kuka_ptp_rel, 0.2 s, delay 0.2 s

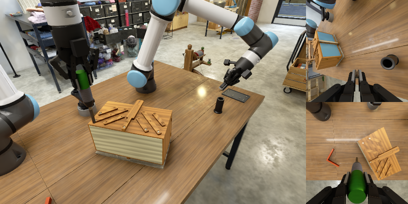R joints 23 -9 91 82 90 23, 394 -131 396, 0 0 -100, 0 100 0, 31. L joints -31 23 87 71 70 -54, 577 475 189, -33 -60 -73, 15 73 -66, 6. Camera 854 -306 619, -58 58 -57, 72 70 -3

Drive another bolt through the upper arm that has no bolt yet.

R: GRIP(21.2)
L: PTP_REL {A1 4.22, A2 -2.05, A3 0.00, A4 -0.15, A5 0.31, A6 -8.27}
L: GRIP(0.3)
